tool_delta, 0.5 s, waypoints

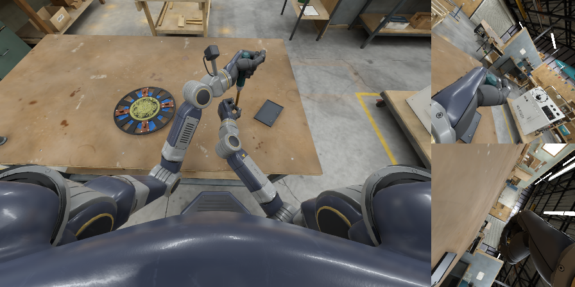R 92 484 421, 66 21 72, -73 1 68, 0, tips 18 41 105, 19 53 107, 7 45 63, -10 43 56, -22 42 51. L 155 285 412, 100 4 1, 1 5 -100, 0, tips 35 -66 101, 21 -41 65, 5 -39 66, -9 -34 62, -22 -33 59. Base. Head 0 64. Camera 1350, 0 90 44, 100 0 0

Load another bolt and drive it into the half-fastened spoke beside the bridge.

R498499498499500500500t502512491i503487492m500500500r500500500l500500500 L500500500500499500500t500498499i500495490m500494489r499490493l499491491 B500500500 E499500
